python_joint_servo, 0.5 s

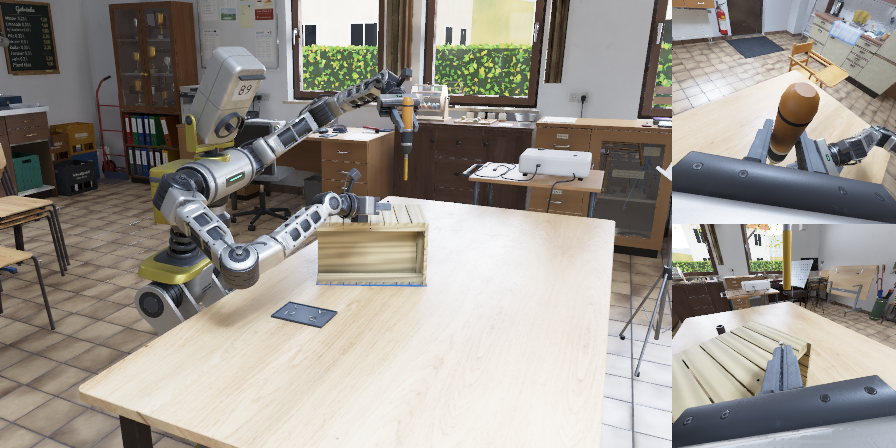R joints 61 30 -59 105 -132 33 8, 542 49 246, 58 79 -19, 81 -55 20, 2. L joints 127 33 -104 63 -36 57 -33, 592 91 464, 43 -74 -51, -86 -50 0, 30. Torso joints 321. Base. Camera 846 -1460 662, -27 92 -29, 96 28 0
right.servo_j([1.062, 0.515, -1.032, 1.836, -2.309, 0.577, 0.137])
right.gripper.move(0.002)
left.servo_j([2.217, 0.573, -1.820, 1.104, -0.620, 1.001, -0.571])
left.gripper.move(0.030)
torso.move(0.321)
base.move(0.000, 0.000, 0.000)

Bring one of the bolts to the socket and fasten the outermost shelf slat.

right.servo_j([1.008, 0.301, -0.942, 1.653, -2.445, 0.561, 0.295])
right.gripper.move(0.000)
left.servo_j([2.218, 0.574, -1.819, 1.105, -0.620, 1.001, -0.570])
left.gripper.move(0.000)
